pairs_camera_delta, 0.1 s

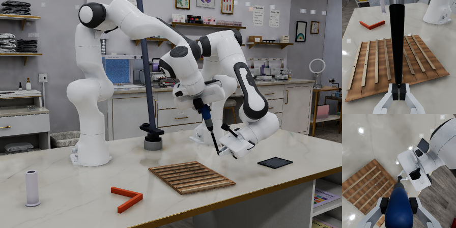R 137 -19 1427, 39 74 55, 91 -22 -34, 34. L 211 166 1481, -87 48 -12, -23 -17 96, 2. Camera 509, 1 -98 -17

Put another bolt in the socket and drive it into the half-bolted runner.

R: position x=+3 y=+6 z=+3 rotation rx=-0.1 ry=+0.1 rz=+0.0 grip=-34 | L: position x=-1 y=-3 z=-1 rotation rx=-0.2 ry=+0.0 rz=+0.2 grip=+1
